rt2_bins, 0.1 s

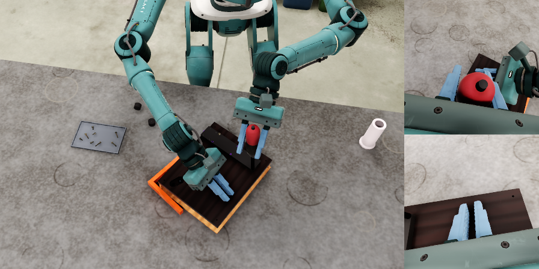R 707 -127 826, 50 56 -66, 75 -66 0, 11. L 667 -75 976, 68 -29 -67, -44 -89 -7, 34. Base. Camera 1154 -240 1830, -54 6 -84, 10 100 0

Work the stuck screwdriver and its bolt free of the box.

0 128 128 128 128 128 128 230 128 128 128 128 128 128 231 128 128 128
